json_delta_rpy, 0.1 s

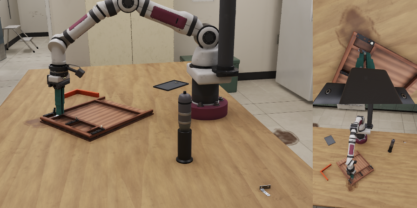R 539 -24 797, 8 1 -100, -44 -90 -4, 6. Camera 360 1285 1254, -13 -94 -33, -99 14 -2

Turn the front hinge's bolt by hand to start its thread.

{"arm": {"grip": 0.26}}
